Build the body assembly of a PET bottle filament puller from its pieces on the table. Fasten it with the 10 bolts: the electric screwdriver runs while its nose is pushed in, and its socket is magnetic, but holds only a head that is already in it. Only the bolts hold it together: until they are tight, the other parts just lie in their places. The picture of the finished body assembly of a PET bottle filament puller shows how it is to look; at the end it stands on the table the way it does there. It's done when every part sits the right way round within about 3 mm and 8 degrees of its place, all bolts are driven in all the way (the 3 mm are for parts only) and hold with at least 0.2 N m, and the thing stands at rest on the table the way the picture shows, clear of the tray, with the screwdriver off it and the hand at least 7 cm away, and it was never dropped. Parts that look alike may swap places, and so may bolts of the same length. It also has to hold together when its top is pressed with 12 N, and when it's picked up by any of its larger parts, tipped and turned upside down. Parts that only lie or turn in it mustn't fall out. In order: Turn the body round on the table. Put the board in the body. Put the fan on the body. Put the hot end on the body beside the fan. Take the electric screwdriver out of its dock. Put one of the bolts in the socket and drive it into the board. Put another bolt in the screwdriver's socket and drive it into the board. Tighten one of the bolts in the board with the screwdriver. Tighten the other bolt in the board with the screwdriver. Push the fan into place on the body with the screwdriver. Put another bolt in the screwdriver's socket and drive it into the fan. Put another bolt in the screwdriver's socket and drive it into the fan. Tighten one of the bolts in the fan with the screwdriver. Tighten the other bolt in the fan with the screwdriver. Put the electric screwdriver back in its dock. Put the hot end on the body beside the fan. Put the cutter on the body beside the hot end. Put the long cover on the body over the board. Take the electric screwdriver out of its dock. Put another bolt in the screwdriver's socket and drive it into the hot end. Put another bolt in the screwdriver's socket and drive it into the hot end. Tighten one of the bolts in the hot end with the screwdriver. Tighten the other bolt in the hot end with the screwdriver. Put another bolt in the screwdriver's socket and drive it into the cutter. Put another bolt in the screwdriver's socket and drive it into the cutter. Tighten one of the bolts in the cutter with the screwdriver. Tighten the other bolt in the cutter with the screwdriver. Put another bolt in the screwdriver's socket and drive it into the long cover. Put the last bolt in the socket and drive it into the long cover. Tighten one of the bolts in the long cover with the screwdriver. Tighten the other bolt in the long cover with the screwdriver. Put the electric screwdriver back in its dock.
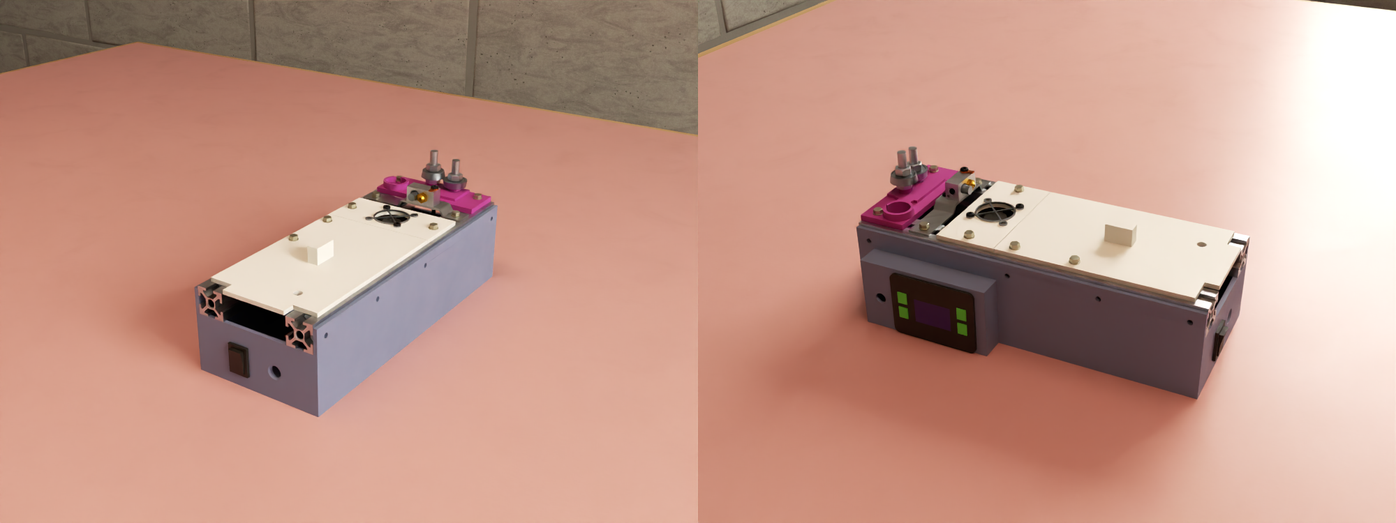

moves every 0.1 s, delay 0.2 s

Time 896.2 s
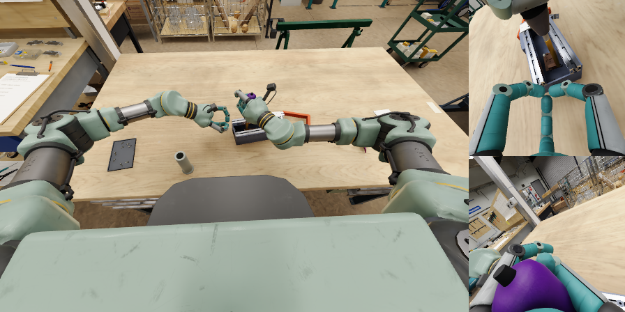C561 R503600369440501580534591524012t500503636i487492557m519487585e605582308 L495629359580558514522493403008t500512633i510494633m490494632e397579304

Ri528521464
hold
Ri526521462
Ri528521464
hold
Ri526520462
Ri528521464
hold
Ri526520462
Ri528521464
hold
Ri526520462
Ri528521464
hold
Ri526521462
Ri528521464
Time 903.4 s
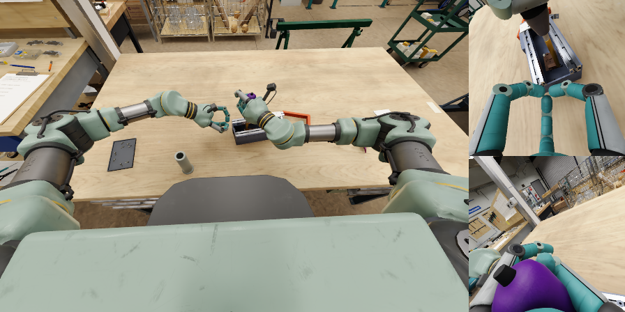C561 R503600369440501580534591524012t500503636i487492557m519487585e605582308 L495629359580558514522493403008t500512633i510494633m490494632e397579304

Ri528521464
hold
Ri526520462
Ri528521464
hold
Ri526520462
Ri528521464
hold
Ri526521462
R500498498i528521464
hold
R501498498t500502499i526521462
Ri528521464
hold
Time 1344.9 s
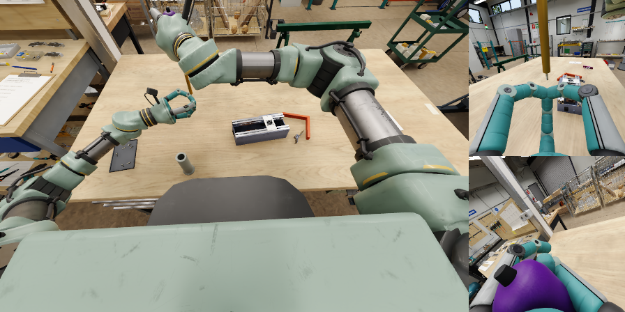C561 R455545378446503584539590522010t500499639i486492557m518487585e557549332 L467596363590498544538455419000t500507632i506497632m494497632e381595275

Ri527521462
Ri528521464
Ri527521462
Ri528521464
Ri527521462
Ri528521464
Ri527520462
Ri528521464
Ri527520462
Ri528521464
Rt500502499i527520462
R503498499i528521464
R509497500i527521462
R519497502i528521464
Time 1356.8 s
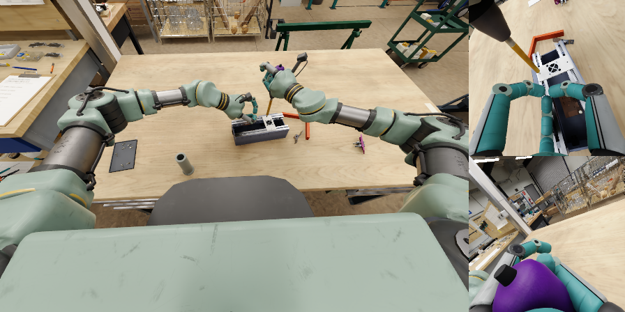C561 R528583390446503584538590522010t500499637i486492556m518488584e618572301 L524619368580558515523493403008t500512632i511494633m489494632e419568320

Ri528521464
Ri527521462
Ri528521464
Ri527521462
Ri528521464
Ri527521462
Ri528521464
Ri527520462
Ri528521464
R499499498i527520462
Ri528521464
Ri527520462
Ri528521464
Ri527520462
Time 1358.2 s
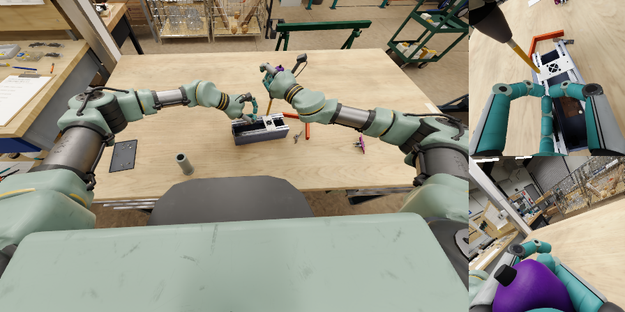C561 R528583390446503584538590522010t500499638i486492556m518488584e618572301 L524619368580558515523493403008t500512632i511494633m489494632e419568320

Ri528521464
Ri527521462
Ri528521464
Ri527521462
Ri528521464
Ri527521462
Ri528521464
Ri527520462
Ri528521464
Ri527520462
Ri528521464
Ri527520462
Ri528521464
Ri527521462
Ri528521464
Ri527521462
Rt500502499i528521464
Ri527521462
Ri528521464
Ri527520462
R500499499i528521464
Ri527520462
R500500499i528521464
R499500499i527520462
Ri528521464
R499499499i527521462
R499499499i528521464
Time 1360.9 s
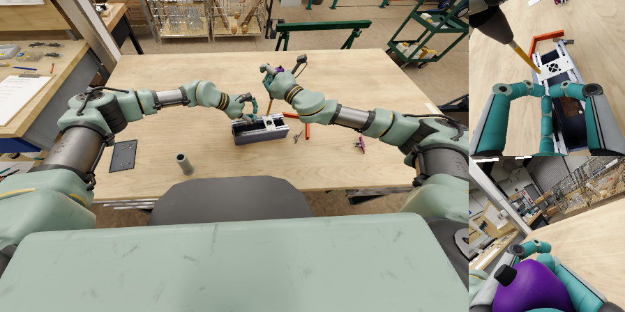C561 R528584390446503584538590522010t500499637i486492556m518488584e618573301 L524619368580558515523493403008t500512632i511494633m489494632e419568320

Ri527521462
R499499499i528521464
R499499499i527521462
Ri528521464
Ri527520462
Ri528521464
Ri527520462
Ri528521464
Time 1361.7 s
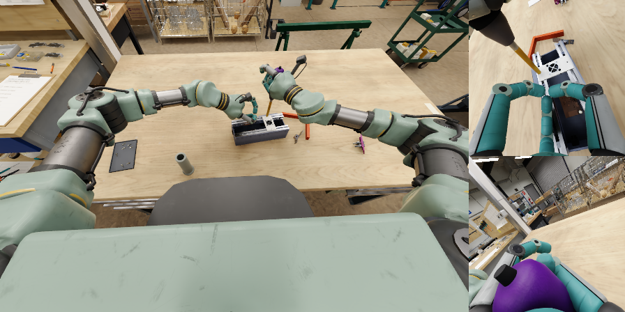C561 R528585390446503584538590521010t500499637i486492556m518488584e617573301 L524619368580558515523493403008t500512632i511494633m489494632e419568320

Ri527520462
Rt500502498i528521464
Ri527521462
Ri528521464
Ri527521462
Ri528521464
Ri527521462
Ri528521464
Ri527520462
Ri528521464
Ri527520462
Ri528521464
Ri527520462
Ri528521464
Ri527520462
R499499498i528521464
Ri527520462
Ri528521464
Rt500503500i527520462
Ri528521464
Ri527520462
Ri528521464
Ri527520462
Ri528521464
Ri527520462
Ri528521464
Ri527520462
Ri528521464
Ri527520462
Ri528521464
Ri527520462
Ri528521464
Ri527520462
Ri528521464
Ri527520462
Ri528521464
Ri527520462
Ri528521464
Ri527520462
Ri528521464
Rt500502498i527520462
Ri528521464
Ri527520462
Ri528521464
Ri527520462
Ri528521464
Ri527520462
Ri528521464
Ri527520462
Ri528521464
Ri527520462
Ri528521464
Ri527520462
R499499499i528521464
R499500500i527520462
R499501501i528521464
R499501500i527520462
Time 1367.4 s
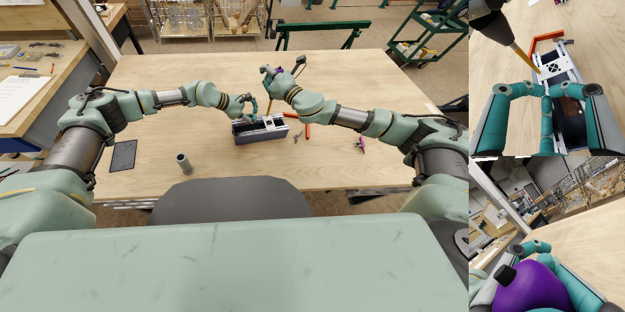C561 R528585390446503584539590521010t500499637i486492556m518487584e617573301 L524619368580558515523493403008t500512632i511494633m489494632e419568320

R498501500t500503499i528521464
Ri527520462
R499502500i528521464
Ri527520462
Ri528521464
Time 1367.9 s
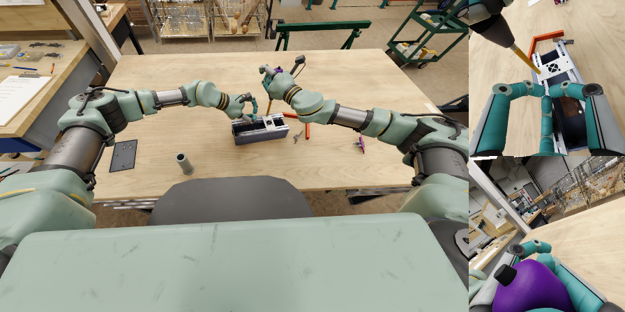C561 R528585391446504584539590521010t500499637i486492556m518487584e617572302 L524619368580558515523493403008t500512632i511494633m489494632e419568321

Ri527520462
R499500498i528521464
Ri527520462
Ri528521464
Ri527520462
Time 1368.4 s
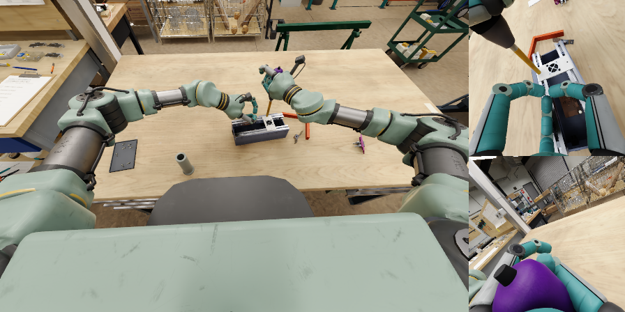C561 R528586391446504584539590520010t500499637i486492556m518487584e617572302 L524619368580558515523493403008t500512632i511494633m489494632e419568321

Ri528521464
R499500499i527520462
Ri528521464
Ri527520462
Ri528521464
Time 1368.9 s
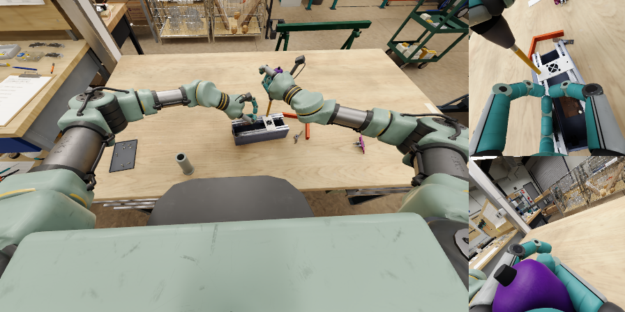C561 R528586391446504584539590520010t500500637i486492556m518487584e617573302 L524619368580558515523493403008t500512632i511494633m489494632e419568321

Ri527520462
Ri528521464
Ri527520462
Ri528521464
Ri527520462
Ri528521464
Ri527520462
Ri528521464
Ri527520462
Rt500502499i528521464
Ri527520462
Ri528521464
Ri527520462
Ri528521464
Ri527520462
Ri528521464
Ri527520462
Ri528521464
Ri527520462
Ri528521464
Ri527520462
Ri528521464
Ri527520462
Ri528521464
Ri527520462
Ri528521464
Ri527520462
Ri528521464
Ri527520462
Ri528521464
Ri527520462
Ri528521464
Ri527520462
Ri528521464
Ri527520462
Ri528521464
Ri527520462
Ri528521464
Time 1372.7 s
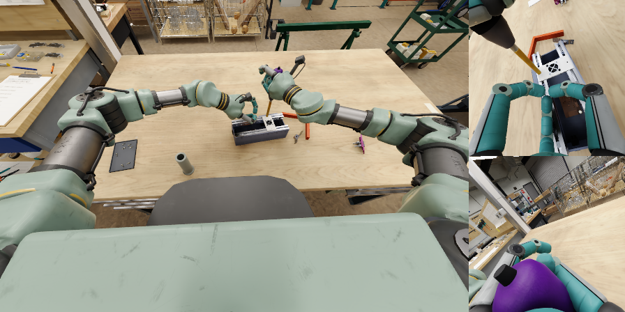C561 R528586391446504584539590520010t500499637i486492556m518487584e617573302 L524619368580558515523493403008t500512632i511494633m489494632e419568321

Ri527520462
Ri528521464
Ri527520462
Ri528521464
Ri527520462
Ri528521464
Rt500503499i527520462
Ri528521464
R499501499i527520462
Ri528521464
Ri527520462
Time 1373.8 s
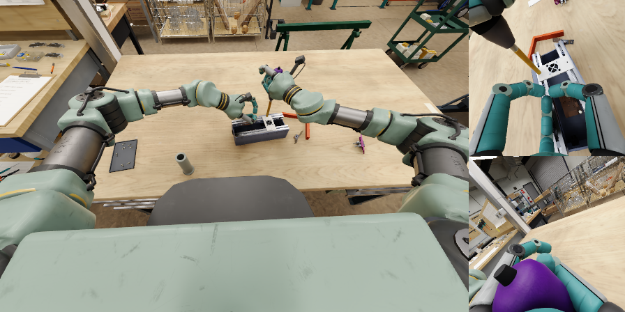C561 R528586391446504584539590520010t500499637i486492556m518487584e617573302 L524619368580558515523493403008t500512632i511494633m489494632e419568321

Ri528521464
Ri527520462
Ri528521464
Ri527520462
Ri528521464
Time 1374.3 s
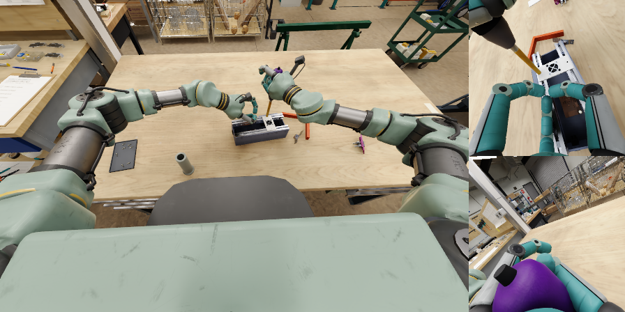C561 R528586391446504584539590520010t500499637i486492556m518487584e617573302 L524619368580558515523493403008t500512632i511494633m489494632e419568321

Ri527520462
R500501499i528521464
Ri527520462
Ri528521464
Ri527520462
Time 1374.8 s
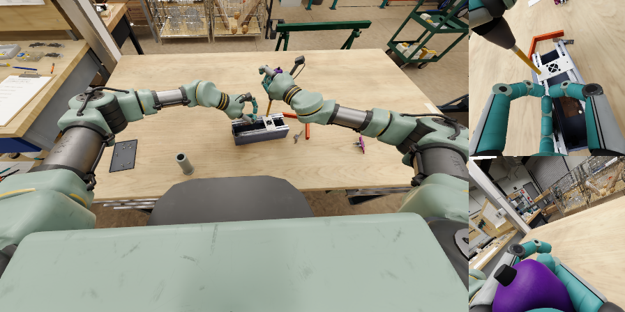C561 R528586391446504584539590520010t500499637i486492556m518487584e617573302 L524619368580558515523493403008t500512632i511494633m489494632e419568321

R500500498i528521464
R500499498i527520462
Ri528521464
R500495498i527520462
R500486497i528521464
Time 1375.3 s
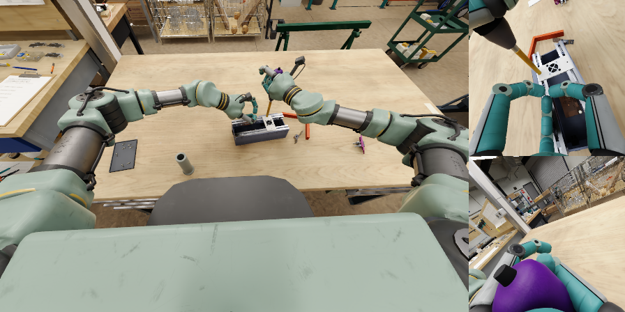C561 R528586391446504584539590520010t500499637i486492556m518487584e617573302 L524619368580558515523493403008t500512632i511494633m489494632e419568321

R500481497i527520462
R500481498t500502499i528521464
Ri527520462
R499496498500500500500i528521464 L499498498
Ri527520462
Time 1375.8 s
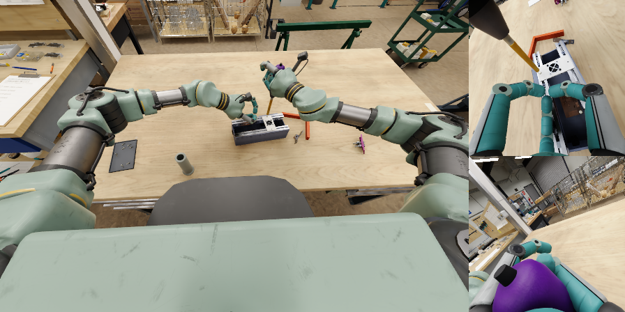C561 R528582390446503584538590521010t500500637i486492556m518488584e618571301 L524619367580558515523493403008t500512632i511494633m489494632e419568320

Ri528521464
Ri527520462
Ri528521464
Ri527520462
Ri528521464
Ri527520462
Ri528521464
Ri527520462
Ri528521464
Ri527520462
Ri528521464
Ri527520462
Ri528521464
Ri527520462
Ri528521464
Ri527520462
Ri528521464
Ri527520462
Ri528521464
Ri527520462
Ri528521464
Ri527520462
Ri528521464
Ri527520462
Ri528521464
Ri527520462
Ri528521464
Ri527520462
Ri528521464
Ri527520462
Ri528521464
Ri527520462
Ri528521464
Ri527521462
Ri528521464
Ri527521462
Ri528521464
Ri527521462
Ri528521464
Ri527521462
Ri528521464
Ri527521462
Ri528521464
Ri527521462
Ri528521464
Ri527521462
Ri528521464
Ri527521462
Ri528521464
Rt500501498i527521462
Ri528521464
Ri527521462
Ri528521464
Rt500502499i527521462
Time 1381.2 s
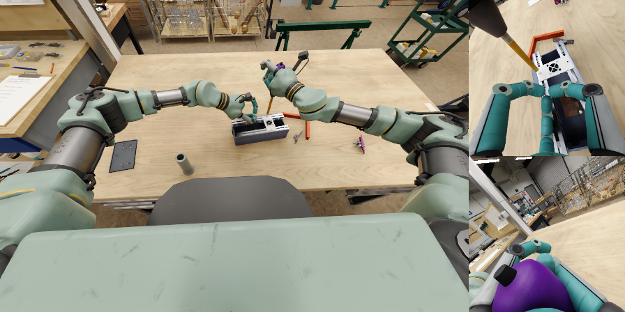C561 R528581390446502584538590522010t500499637i486492556m518488584e618571301 L524619368580558515523493403008t500512632i511494633m489494632e419568320

Ri528521464
Ri527521462
Rt500503500i528521464
Ri527520462
Ri528521464
Ri527520462
Ri528521464
Ri527520462
Ri528521464
Ri527520462
Ri528521464
Ri527521462
Ri528521464
Ri527521462
Ri528521464
Ri527521462
Ri528521464
Ri527521462
Ri528521464
Ri527521462
Rt500503498i528521464
Ri527520462
Ri528521464
Ri527520462
Ri528521464
Ri527521462
Ri528521464
Ri527521462
Ri528521464
Ri527521462
Rt500502499i528521464
Ri527521462
Ri528521464
Rt500502500i527520462
Ri528521464
Ri527520462
Ri528521464
Ri527520462
Ri528521464
Ri527521462
Ri528521464
Ri527521462
Ri528521464
Ri527521462
Ri528521464
Ri527521462
Ri528521464
Ri527521462
Ri528521464
Ri527521462
Ri528521464
Ri527520462
Ri528521464
Ri527520462
Rt500503498i528521464
Ri527521462
Ri528521464
Ri527521462
Ri528521464
Ri527521462
Rt500502499i528521464
Ri527521462
Ri528521464
Ri527520462
Ri528521464
Ri527520462
Ri528521464
Ri527521462
Rt500501499i528521464
Ri527521462
Ri528521464
Ri527521462
Ri528521464
Ri527521462
Rt500502499i528521464 Lt500501500i501499500
R498491499i527520462 L492498497498499501500
R497481499i528521464 L483497496494496503500t500502500i501499500m499499500
R489473499t500503500i527520462 L469495493490492505500t500502500i501499500m498499500
R477471499i528521464 L458494489485488507500i501499500e473473495
R462473498i527520462 L448494485482486508500t500502500i502499500m498499500
R453475497i528521464 L441495484481484508500
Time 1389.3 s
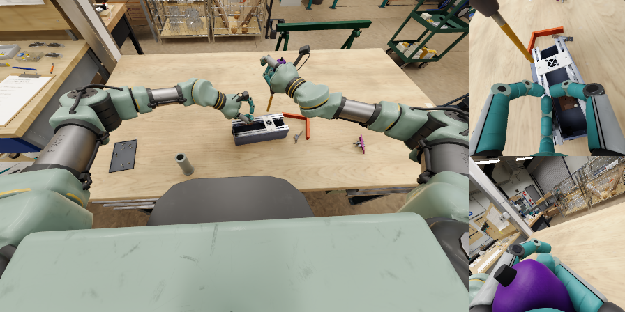C561 R526575390446502584538590522010t500499637i486492556m518488584e616566304 L517618366576563515530486406011t500514632i512493633m488493632e412562319

R447477496i527520462 L438497484481483509500t500502500i502499500m498499500
R445476497499501499500i528521464 L439498484481482509500
R444476497i527521462e453487532 L440499484481481510500e472474484
R444477497i528521464 L441500484482480510500
R445479497i527521462 L441500484483480510500
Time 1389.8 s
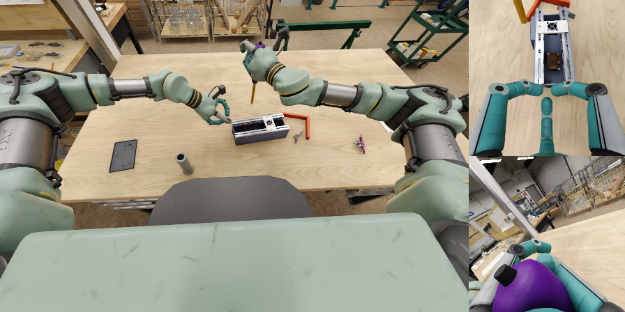C561 R507565390446502584538590522010t500499638i486492556m518488584e604562315 L492617361565575513553467422016t500516632i514492633m486492632e399552314

R445479496i528521464 L442501483484480510500
R445478496i527521462 L442503483485479511500
R445478496i528521464 L441504483485478511500
R445477497i527521462 L441504484486478511500
R445479497i528521464 L442504484487478511500e483487482
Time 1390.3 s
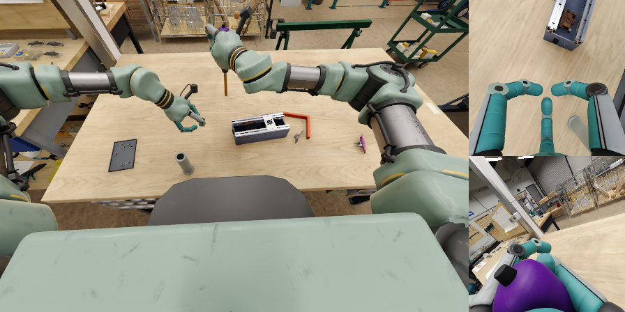C561 R481560386446503584538590521010t500499638i486492556m518488584e582561325 L464622351548587510580461454017t500516632i514492633m486492632e386545301

R449480498t500503498i527521462 L443505484489477512500
R455482498i528521464 L443505485490477512500
R466487498i527521462 L443507485490477512500
R476490499i528521464 L442508486491476512500e486503482
R488493499i527520462 L442508485492476512500
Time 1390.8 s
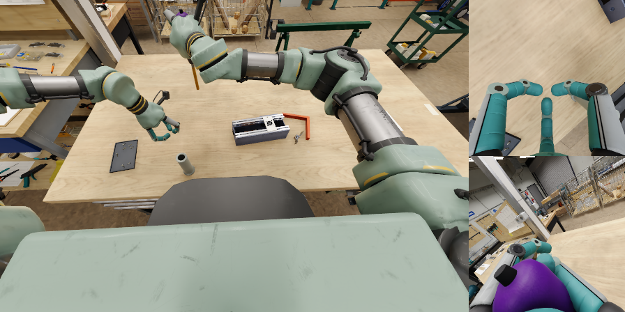C561 R457549389447503585538590521010t500500637i486492556m518488584e558551331 L438623347530595506595471493017t500516632i514492633m486492632e378537295

R496496499i528521464 L442510483493476513500e485509480
Ri527520462 L443509483495476513500
Ri528521464 L443511483496476513500e488510482
Ri527521462 L443513483497476513500e489513482
Ri528521464 L444514484497476513500
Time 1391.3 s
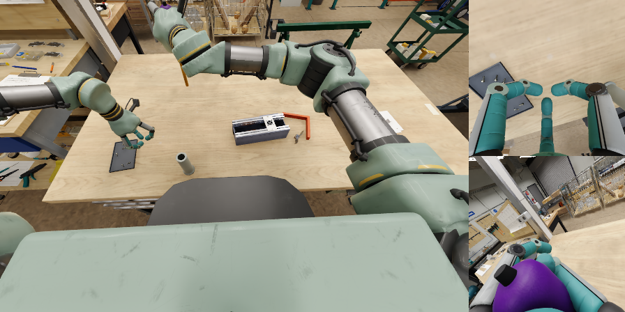C561 R451545389447503585538590521010t500500637i486492556m518488584e552549332 L407627340508600502593492536017t500516632i514492633m486492632e369539283

Ri527521462 L448513486498478512500
Rt500502499i528521464 L454512488499480511500
Ri527521462 L463509491499484509500
Ri528521464 L474506493499488507500e499510498
Ri527520462e498498500 L485503496500493505500
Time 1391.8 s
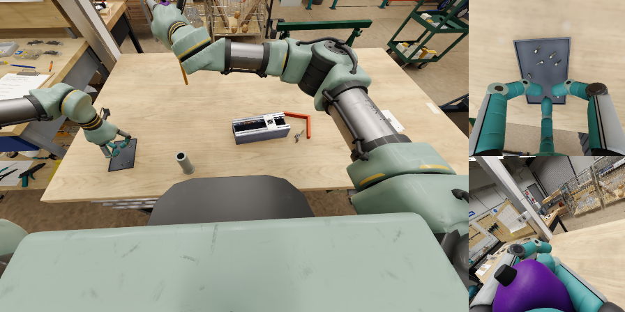C561 R450549386446503584538590521010t500500637i486492556m518488584e551553329 L384636331491600498576508564017t500516632i514492633m486492632e366545273

Ri528521464 L494501497
Ri527520462
Ri528521464
Ri527520462
Ri528521464
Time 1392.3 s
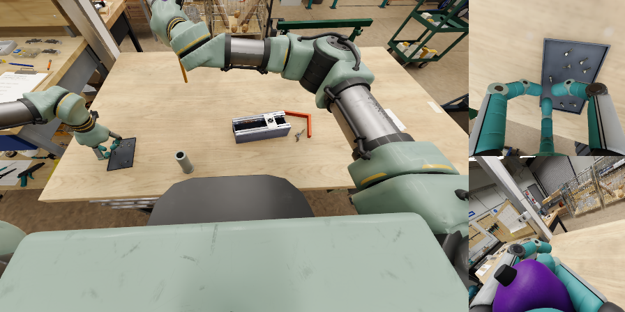C561 R446546385446503584538590522010t500500637i486492556m518488584e548549328 L373636327485599496567513573017t500516632i514492633m486492632e362545270

Ri527521462
Rt500501499i528521464
Ri527521462
Ri528521464
Ri527521462
Ri528521464
Ri527520462
Rt500502499i528521464
Ri527520462
Rt500503499i528521464
Ri527520462
Ri528521464
Ri527520462
Ri528521464
Ri527520462
Ri528521464
Ri527520462
Ri528521464
Ri527520462
Ri528521464
Ri527520462
Ri528521464
Ri527520462 L501499499
Ri528521464 L501504500499503500500
Ri527520462 L502512500499507500500e502512506
Ri528521464 L502516500499509500500
Ri527521462 L502515500500507500500
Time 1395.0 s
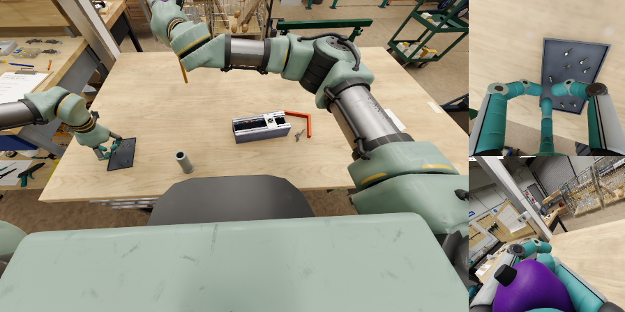C561 R450547386446503584538590521010t500500637i486492556m518488584e551551329 L376638330485599496568513572017t500516632i514492633m486492632e365546272

Ri528521464 L501511500
Ri527521462 L501509499
Ri528521464 L501506499500501500500
Ri527520462
Ri528521464
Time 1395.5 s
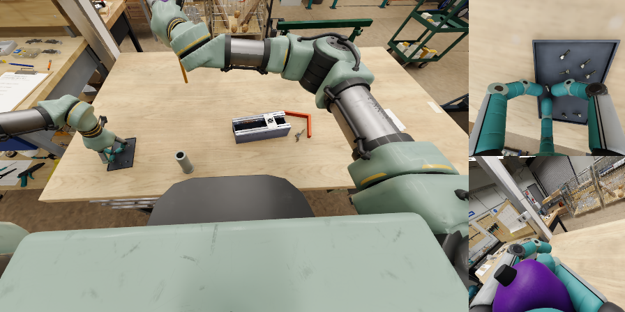C561 R450547386446503584538590521010t500500637i486492556m518488584e551551329 L376645330485599496574514565017t500516632i514492633m486492632e366550274

Ri527520462 Lt500501502m501500500
Ri528521464 Lt500500501i498501499m503501499
Ri527520462 Lt500498500i495503497m505503497
Ri528521464 Lt500496498i493504495m507504495
Ri527520462 Lt500500502i499500501m500501501
Ri528521464 Lt500502502i501499502m499500502
